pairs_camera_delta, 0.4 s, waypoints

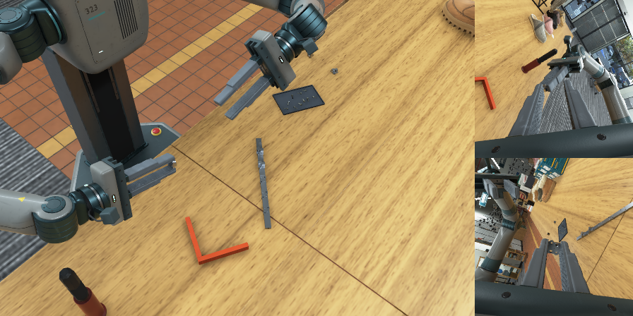R -153 14 951, 70 -38 61, 3 86 50, 19. L -23 -109 915, -68 72 -14, -50 -59 -63, 34. Base. Camera 1020, 0 -61 -79

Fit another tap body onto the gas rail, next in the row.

R: position x=+74 y=-67 z=-35 rotation rx=+13.8 ry=+17.6 rz=-13.4 grip=-19 | L: position x=-2 y=+1 z=+0 rotation rx=-0.1 ry=-0.1 rz=+0.0 | base forward=+0 left=+0 turn_left=+0.0
